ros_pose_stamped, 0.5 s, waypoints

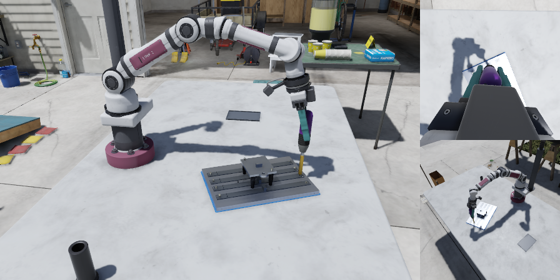R 595 -54 923, 27 -2 -96, -9 -100 0, 34. Camera 501 -946 1355, -19 87 -46, 98 20 -3
pose: {position: {x: 0.5950, y: -0.0536, z: 0.9233}, orientation: {x: 0.990, y: -0.044, z: 0.135, w: 0.004}}
gripper: {position: 0.0336}

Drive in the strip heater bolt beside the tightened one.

pose: {position: {x: 0.5945, y: -0.0537, z: 0.9160}, orientation: {x: 0.990, y: -0.044, z: 0.135, w: 0.005}}
gripper: {position: 0.0236}
